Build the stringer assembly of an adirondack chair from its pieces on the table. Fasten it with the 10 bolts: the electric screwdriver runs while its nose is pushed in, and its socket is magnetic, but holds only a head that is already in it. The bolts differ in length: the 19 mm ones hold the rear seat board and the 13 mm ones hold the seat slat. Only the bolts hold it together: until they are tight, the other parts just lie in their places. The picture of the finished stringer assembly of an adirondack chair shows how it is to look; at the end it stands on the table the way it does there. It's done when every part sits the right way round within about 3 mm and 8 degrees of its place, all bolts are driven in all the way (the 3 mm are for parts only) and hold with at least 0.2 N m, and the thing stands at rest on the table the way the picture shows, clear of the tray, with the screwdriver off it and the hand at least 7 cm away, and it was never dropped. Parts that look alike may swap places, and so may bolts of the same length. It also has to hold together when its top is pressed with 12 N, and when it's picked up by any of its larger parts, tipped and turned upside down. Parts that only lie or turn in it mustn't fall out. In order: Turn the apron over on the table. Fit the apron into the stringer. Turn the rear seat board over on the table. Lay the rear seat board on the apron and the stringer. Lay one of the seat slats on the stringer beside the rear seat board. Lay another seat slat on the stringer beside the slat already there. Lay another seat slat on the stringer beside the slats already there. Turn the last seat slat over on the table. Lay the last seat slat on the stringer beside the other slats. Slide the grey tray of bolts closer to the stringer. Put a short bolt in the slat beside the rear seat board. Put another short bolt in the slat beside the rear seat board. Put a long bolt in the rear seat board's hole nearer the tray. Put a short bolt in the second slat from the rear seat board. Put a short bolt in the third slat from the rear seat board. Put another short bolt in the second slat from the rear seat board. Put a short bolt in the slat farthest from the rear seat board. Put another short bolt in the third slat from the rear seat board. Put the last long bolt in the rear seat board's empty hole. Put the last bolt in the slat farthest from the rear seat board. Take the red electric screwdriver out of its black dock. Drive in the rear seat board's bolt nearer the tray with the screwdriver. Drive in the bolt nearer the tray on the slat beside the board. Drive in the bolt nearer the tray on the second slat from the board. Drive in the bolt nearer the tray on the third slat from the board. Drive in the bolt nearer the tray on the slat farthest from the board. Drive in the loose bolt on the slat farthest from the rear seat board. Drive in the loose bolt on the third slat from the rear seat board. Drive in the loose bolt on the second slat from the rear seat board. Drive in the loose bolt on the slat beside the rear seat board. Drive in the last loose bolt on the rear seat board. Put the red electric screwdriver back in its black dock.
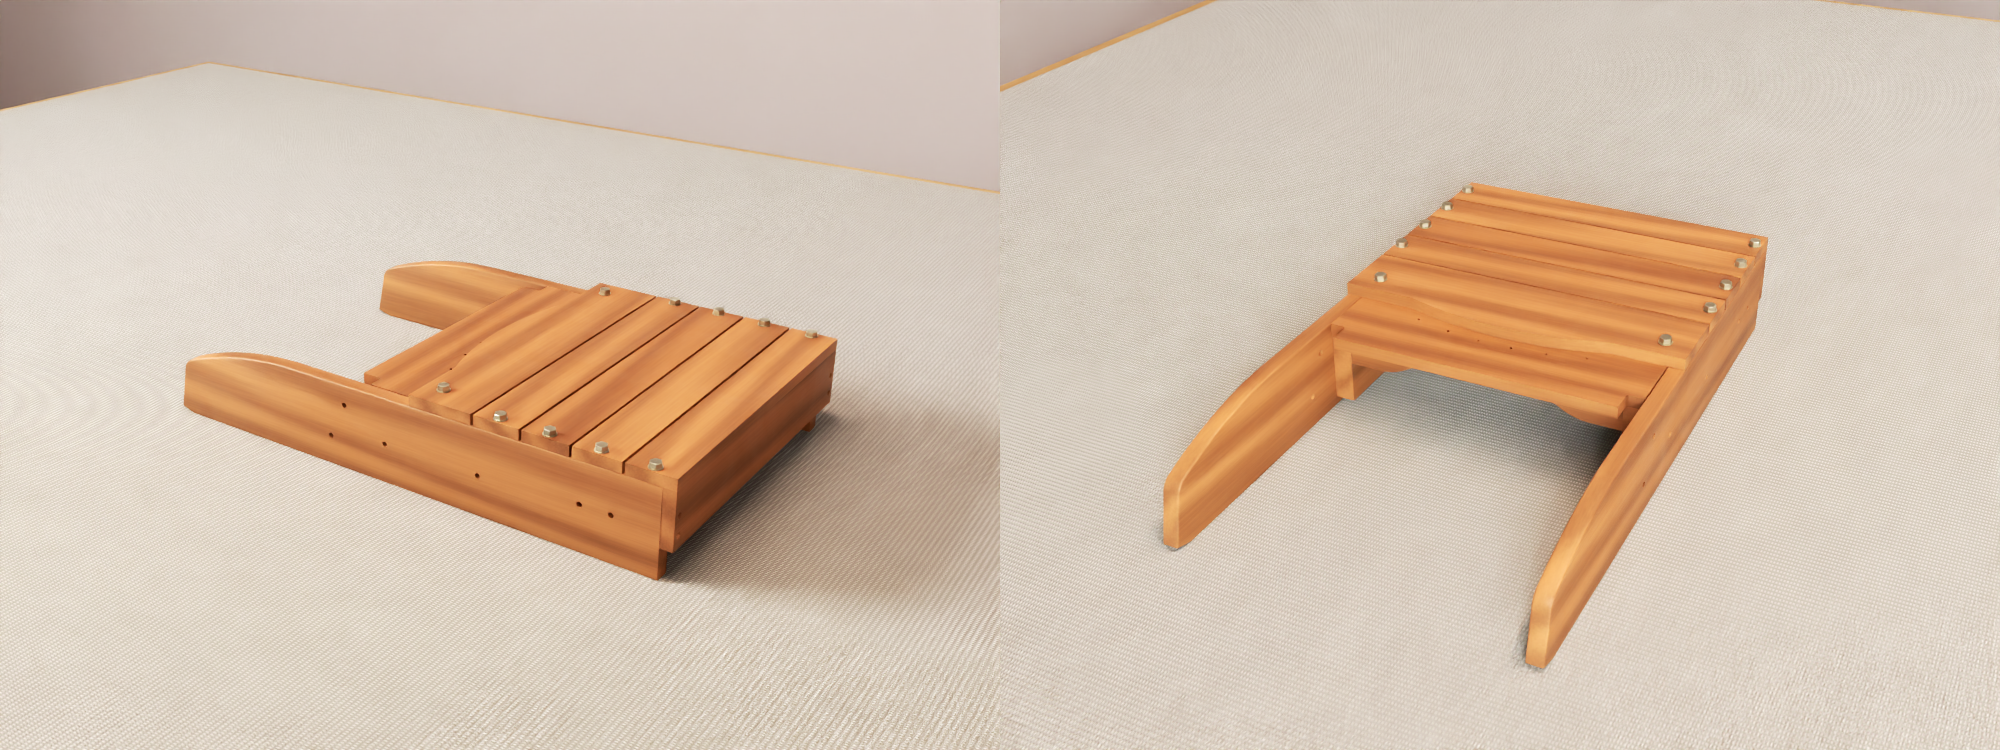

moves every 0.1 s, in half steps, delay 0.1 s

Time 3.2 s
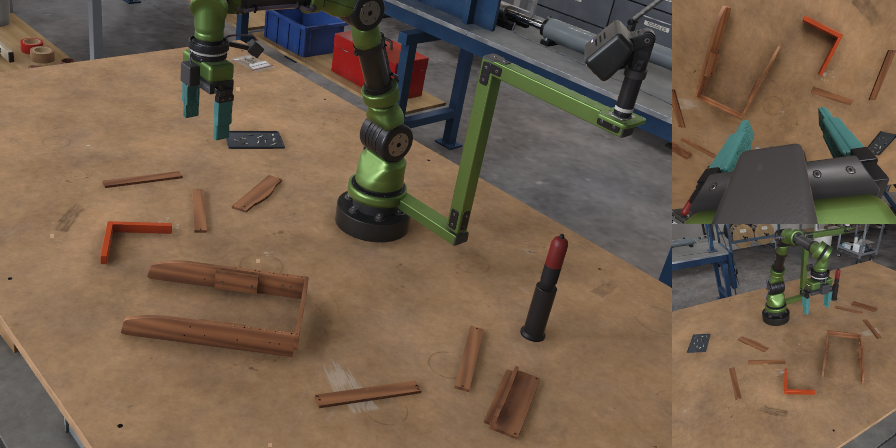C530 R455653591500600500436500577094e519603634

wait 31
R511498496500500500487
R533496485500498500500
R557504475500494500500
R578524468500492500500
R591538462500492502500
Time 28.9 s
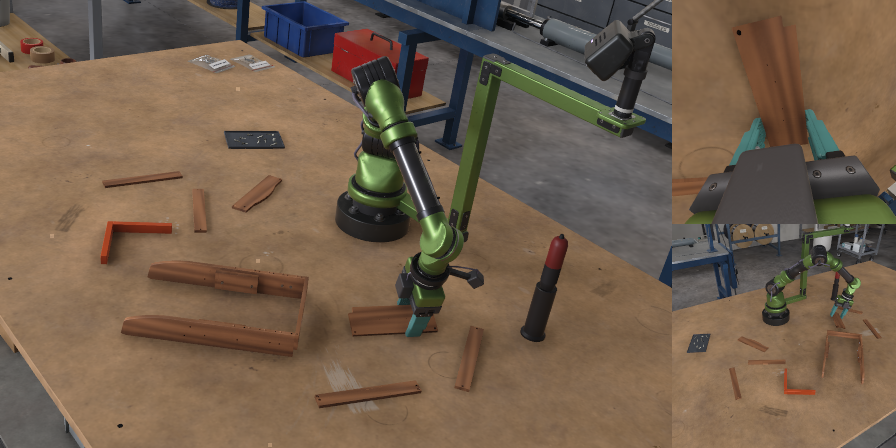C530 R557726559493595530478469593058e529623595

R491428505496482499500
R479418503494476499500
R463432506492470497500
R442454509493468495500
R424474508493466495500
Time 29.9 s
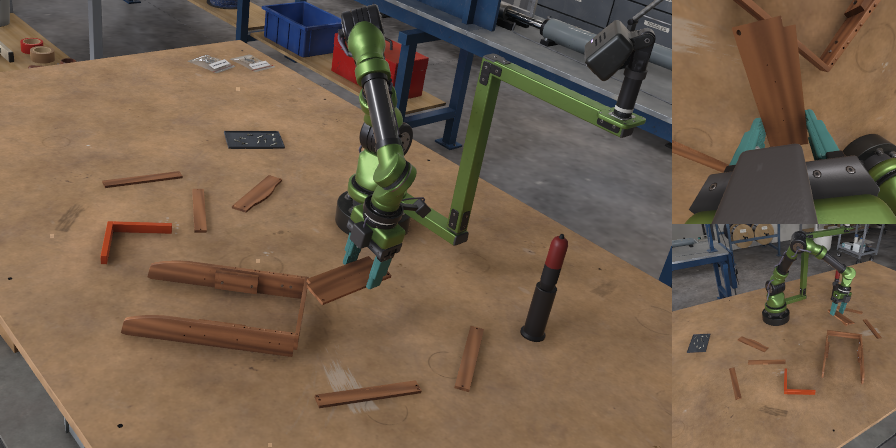C530 R527705562489599511431484571058e519607622

R406500507495466493500
R404500507495464493500
R404500505495464493500
R406502505495466493500
R406500505495466493500
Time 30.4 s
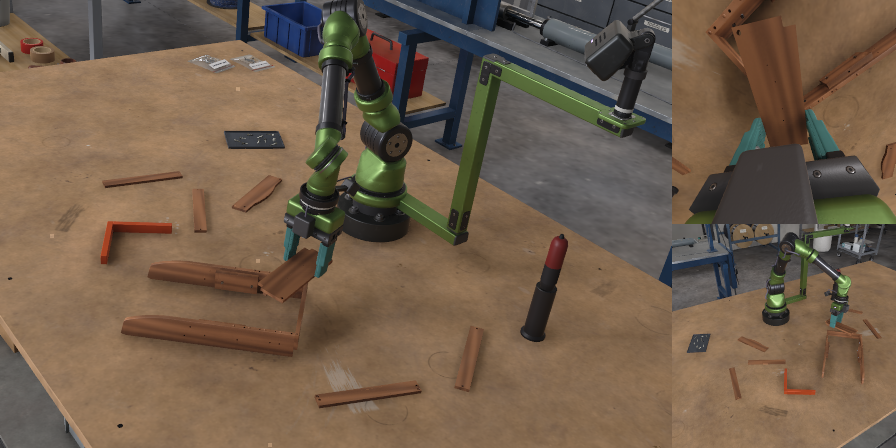C530 R498705564495600503409494542058e509608629

R404496505495466491500e446524522
R404496505497466491500
R402500503497466491500
R417506501499468492500
R441518501499476494500
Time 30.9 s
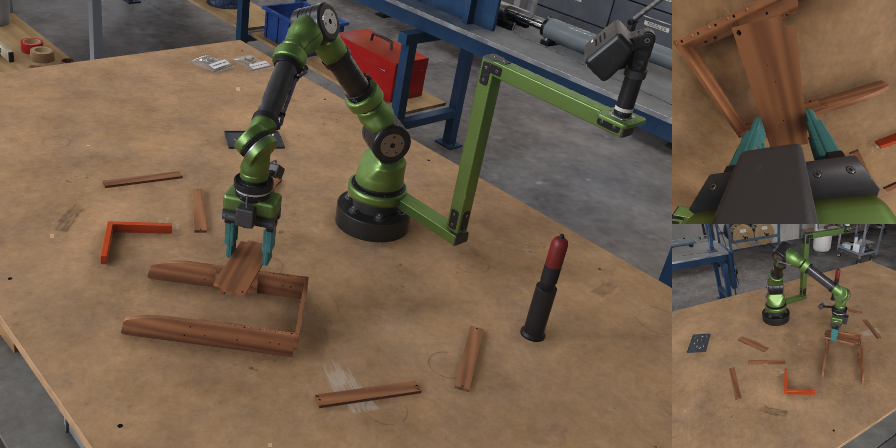C530 R473705565504600500401504512058e495617633

R468520499500486498500
R488510498
R498502500
hold
hold
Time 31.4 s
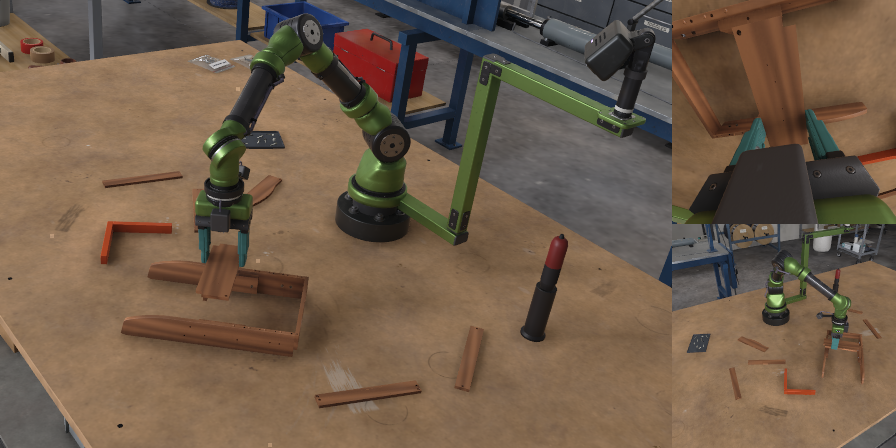C530 R469708565504600500400504506058e492620632

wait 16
R500500498498500500500
R498508489497500495500
R495516481495498491500
R494520477494498487500
R495520479494498487500
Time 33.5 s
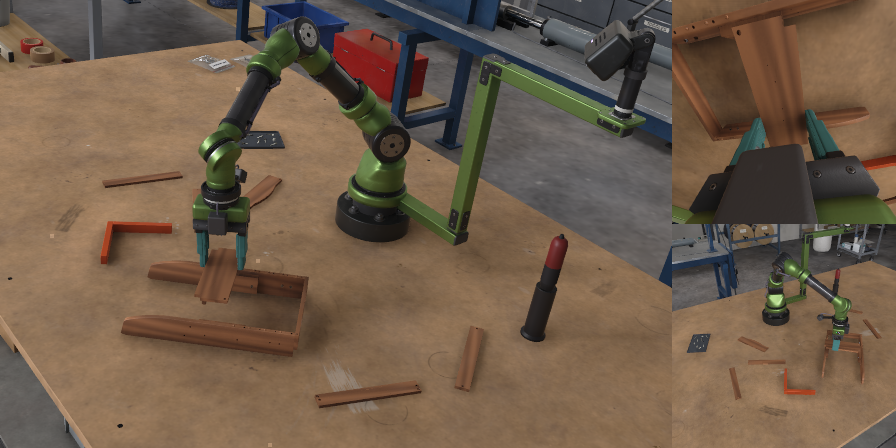C530 R468710563509600498401509505058e488624631

R498518486495498491500
R499516492497500495500
R500510498
R499506504
R499502506502500500500
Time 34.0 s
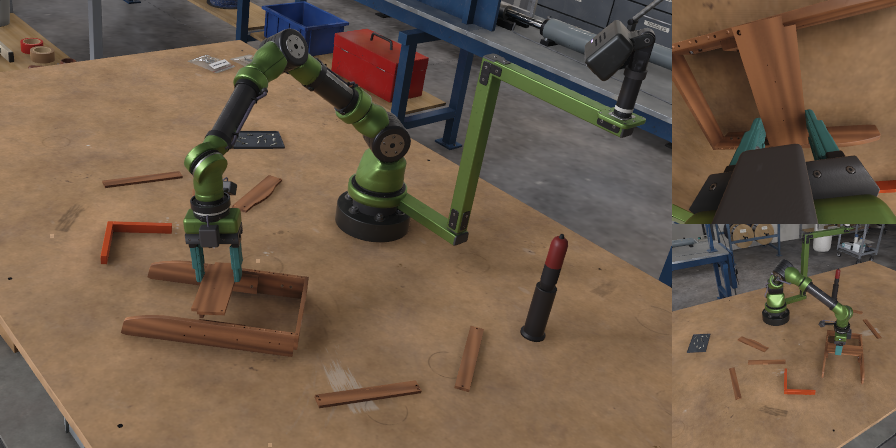C530 R468714560515599495401515504058e485627630

R501502504
R502504502504500499500
R500508502508502499500
R500510502
R502510500502500502500
